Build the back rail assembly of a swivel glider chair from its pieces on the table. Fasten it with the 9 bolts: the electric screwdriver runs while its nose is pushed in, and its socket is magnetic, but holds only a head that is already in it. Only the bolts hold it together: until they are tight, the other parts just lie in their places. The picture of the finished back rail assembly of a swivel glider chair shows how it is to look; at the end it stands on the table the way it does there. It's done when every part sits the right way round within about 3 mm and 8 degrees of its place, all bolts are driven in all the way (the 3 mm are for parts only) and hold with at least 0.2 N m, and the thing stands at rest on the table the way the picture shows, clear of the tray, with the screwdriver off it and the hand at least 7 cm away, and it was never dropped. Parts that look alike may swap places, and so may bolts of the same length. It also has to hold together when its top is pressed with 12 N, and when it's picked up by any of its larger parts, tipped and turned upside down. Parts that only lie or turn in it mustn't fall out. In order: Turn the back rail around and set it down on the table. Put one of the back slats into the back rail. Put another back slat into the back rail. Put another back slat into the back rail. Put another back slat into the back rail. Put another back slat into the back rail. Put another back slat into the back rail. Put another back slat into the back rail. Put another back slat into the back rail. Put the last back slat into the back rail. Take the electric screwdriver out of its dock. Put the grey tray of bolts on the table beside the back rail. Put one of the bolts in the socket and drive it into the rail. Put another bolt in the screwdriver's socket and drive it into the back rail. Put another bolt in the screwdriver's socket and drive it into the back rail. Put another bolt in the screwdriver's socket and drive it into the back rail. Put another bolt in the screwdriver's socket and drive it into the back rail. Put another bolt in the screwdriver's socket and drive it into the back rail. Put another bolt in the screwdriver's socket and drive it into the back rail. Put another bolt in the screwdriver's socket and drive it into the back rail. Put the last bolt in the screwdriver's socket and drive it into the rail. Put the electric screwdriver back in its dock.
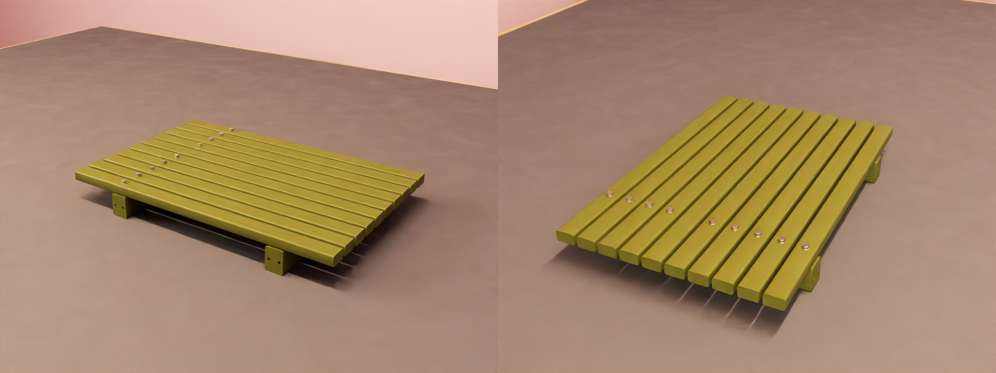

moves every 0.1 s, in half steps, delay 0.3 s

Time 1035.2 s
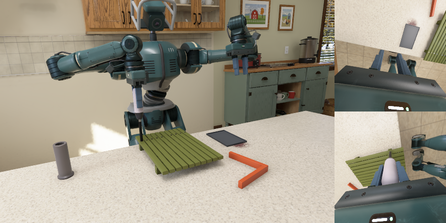C515 R472543438501600500463501593033e400504453 L582523482506599484407500463036e614499549

hold
hold
hold
hold
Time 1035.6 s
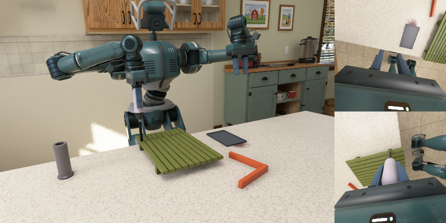C515 R472543438501600500463501593033e400504453 L582523482506599484407500463036e614499549

hold
hold
hold
hold
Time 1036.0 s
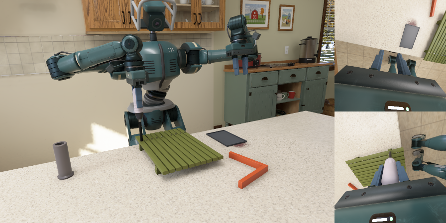C515 R472543438501600500463501593033e400504453 L582523482506599484407500463036e614499549

hold
hold
hold
hold
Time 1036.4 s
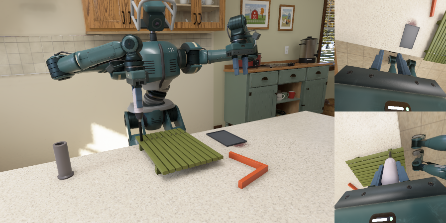C515 R472543438501600500463501593033e400504453 L582523482506599484407500463036e614499549

hold
hold
hold
hold
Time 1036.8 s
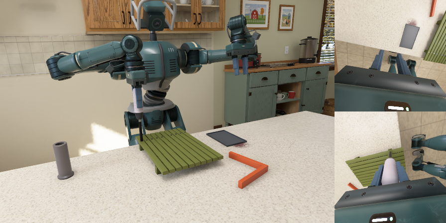C515 R472543438501600500463501593033e400504453 L582523482506599484407500463036e614499549

hold
hold
hold
hold
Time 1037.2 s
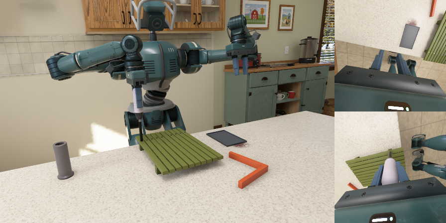C515 R472543438501600500463501593033e400504453 L582523482506599484407500463036e614499549

hold
hold
hold
hold
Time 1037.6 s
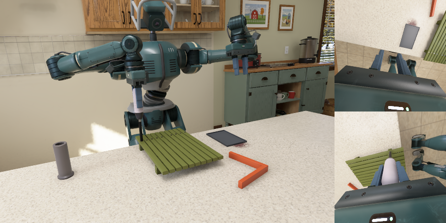C515 R472543438501600500463501593033e400504453 L582523482506599484407500463036e614499549

hold
hold
hold
hold
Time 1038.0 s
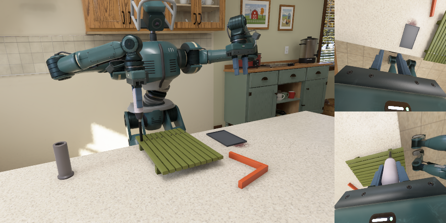C515 R472543438501600500463501593033e400504453 L582523482506599484407500463036e614499549

hold
hold
hold
hold
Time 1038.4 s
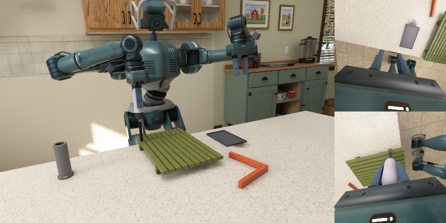C515 R472543438501600500463501593033e400504453 L582523482506599484407500463036e614499549

hold
hold
hold
R498504499
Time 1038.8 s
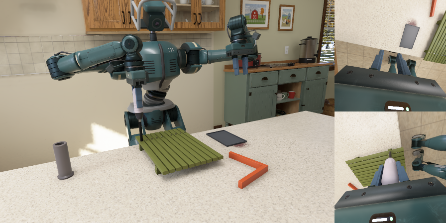C515 R472543438501600500463501593033e400504453 L582523482506599484407500463036e614499549

R498500499
R498496499
R498494499
hold
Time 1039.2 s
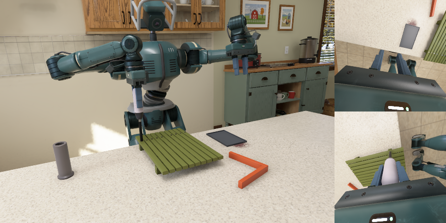C515 R472543438501600500463501593033e400504453 L582523482506599484407500463036e614499549

R499492502
R499490502
R499488502
R500492500
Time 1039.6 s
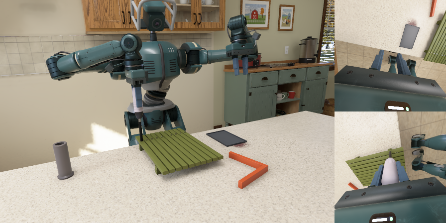C515 R472542438501600500463500593033e399504453 L582523481506599484407500463036e614499549

R501486498
R500472500
R507458499e509470496
R520444497e522448493 Le500500500
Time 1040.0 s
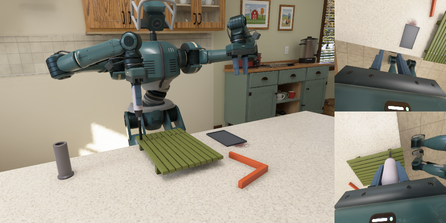C515 R472541438501600500463500593033e400503453 L582523481506599484407500463036e614499549

R539436493e538432492
R558436487e557432489
R570436482e570428491
R574442482
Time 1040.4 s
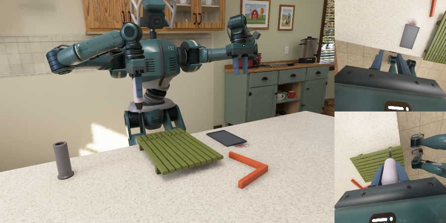C515 R474532438501600500463500593033e402497452 L581523482506599484407500463036e615499549

R565452484e569458497
R547464488499500502500e550460503
R526478493
R511490497e510486503
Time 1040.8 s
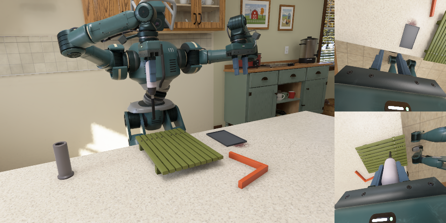C515 R488519434501600500463500593033e417483450 L581523482506599484407500463036e614500548

hold
hold
hold
hold
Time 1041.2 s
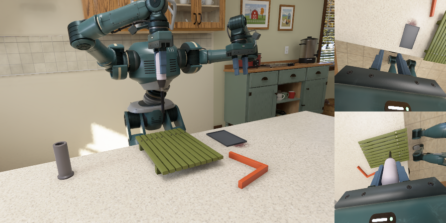C515 R495513433500600500463500593033e424477450 L582523481506599484407500463036e614500548

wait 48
R492498498
R478498491500498500500
R454500481500496500500
R430500471501494498500
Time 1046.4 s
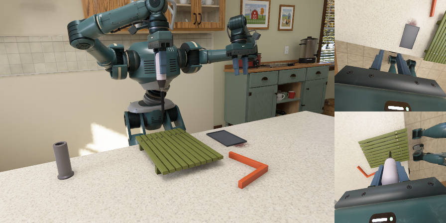C515 R495514433500600500463500593033e424477450 L582523481506599484407500463036e614499549

R417502464501492498500
R410504460500490500500
R408504460499490502500
R407502459499492502500e443510520
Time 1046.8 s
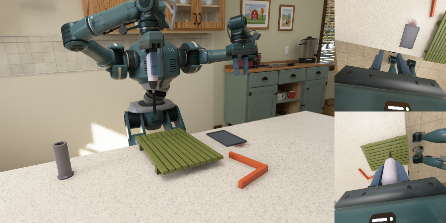C515 R485514428500600500460500592033e416478451 L582523481506599484407500463036e614499549

R405500458500492500500
R405500458500492500500
R403502457500490500500
R403502457500490500500
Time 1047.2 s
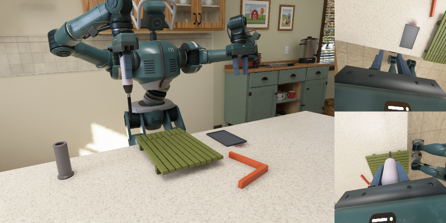C515 R465515419500600500454500589033e402482454 L582523481506599484407500463036e614500549

R405502458500492500500
R408502460499492502500
R410502460499492502500
R416502461500492500500
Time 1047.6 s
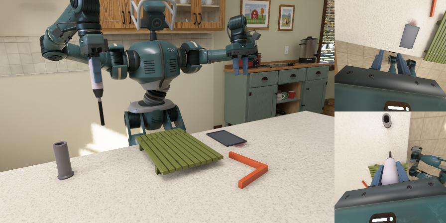C515 R443516409501600500447500585033e392486459 L582523481506599484407500463036e614500549

R429500468500492500500e492496507
R451500477
R473498486497498501500
hold
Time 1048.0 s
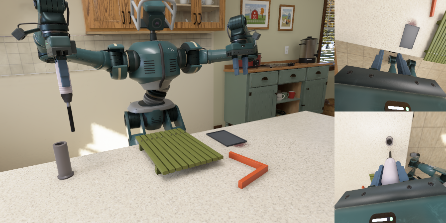C515 R423517400501600501442500582033e388487461 L582523481506599484407500463036e614500549

R500498500
hold
hold
hold
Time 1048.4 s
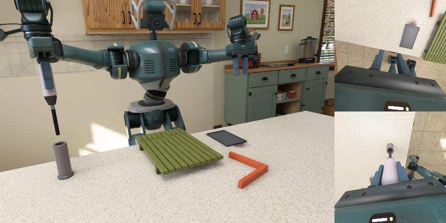C515 R416517397501600500440501580033e387487462 L581523481506599484407500463036e614499549

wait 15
R500500500
R500508500
R500520500
R500538500
R501556503
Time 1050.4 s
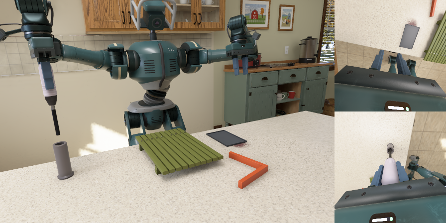C515 R416517397501600500440501580033e387487462 L582523481506599484407500463036e614499549

R499566502
R498572499
R499570497
R499564497
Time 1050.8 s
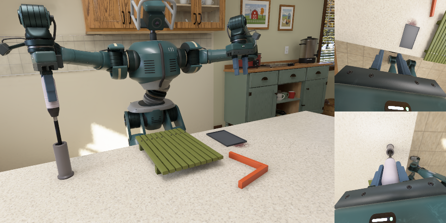C515 R416528397501600500440501580033e385490463 L582523481506599484407500463036e614499549

R500546500
R501528503
R501510503
hold
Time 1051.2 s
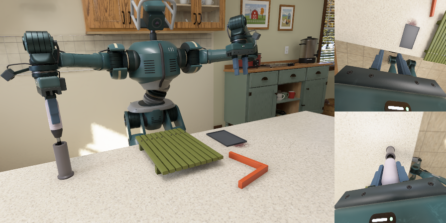C515 R416543397501600500440500580033e383496463 L582523481506599484407500463036e614499549

R500498500
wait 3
R500498500
R500504500
R500508500
R500508500
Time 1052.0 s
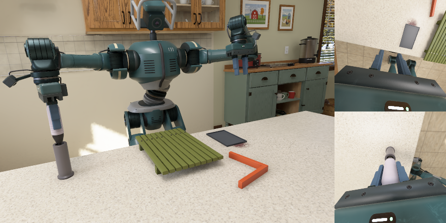C515 R416546397501600500440501580033e382497464 L582523481506599484407500463036e614499549

R500508500
R500510500
R500510500
R500508500
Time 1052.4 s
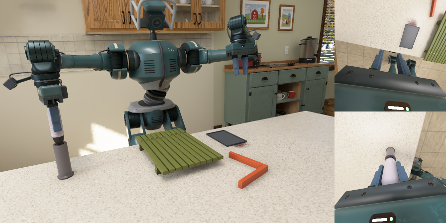C515 R416548397501600500440501580033e382498464 L582523481506599484407500463036e614499549

R500504500
R500504500
hold
R500498500
hold
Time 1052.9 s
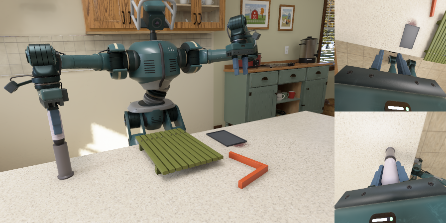C515 R416550397501600500440501580033e382498464 L582523482506599484407500463036e614499549

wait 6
R500500500500500500529
hold
hold
hold
hold
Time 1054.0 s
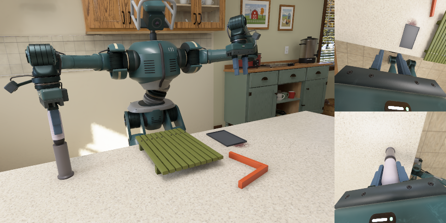C515 R416550397501600500440501580037e382498464 L582523481506599484407500463036e614499549

hold
R500498500
R502488501
R502472501
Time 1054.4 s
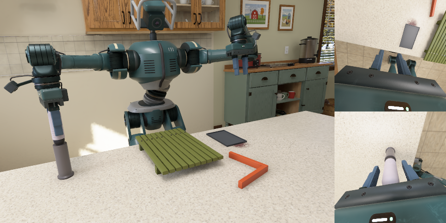C515 R416550397501600500440501580062e382498464 L582523482506599484407500463036e614499549

R500454500
R500440500
R500428500
R500424500
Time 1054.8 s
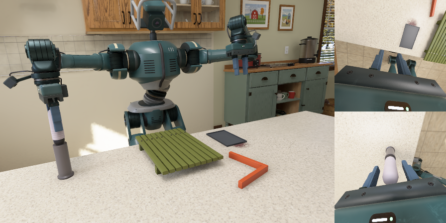C515 R416545397501600500440501580062e382498464 L582523482506599484407500463036e614499549

R501428503
R501440503
R499456502
R497474501
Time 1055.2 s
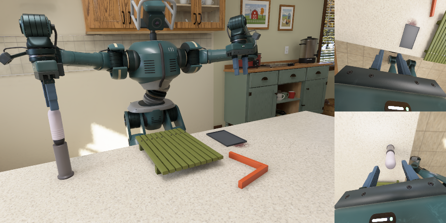C515 R416529397501600500440501580062e384493463 L582523482506599484407500463036e614499549

R500490500
hold
hold
hold
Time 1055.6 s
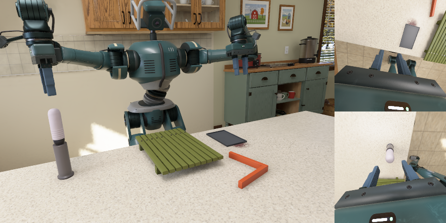C515 R416521397501600500440501580062e386490462 L582523482506599484407500463036e614499549

hold
hold
hold
hold
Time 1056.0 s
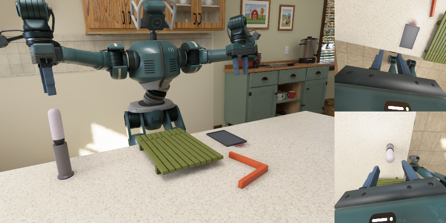C515 R416521397501600500440501580062e386490462 L582523482506599484407500463036e614499549

hold
hold
hold
hold
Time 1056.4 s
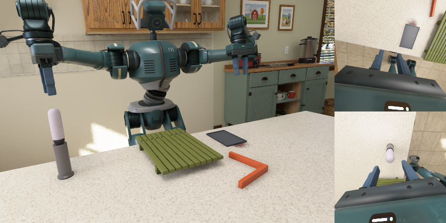C515 R416521397501600500440501580062e386490462 L582523482506599484407500463036e614499549

done
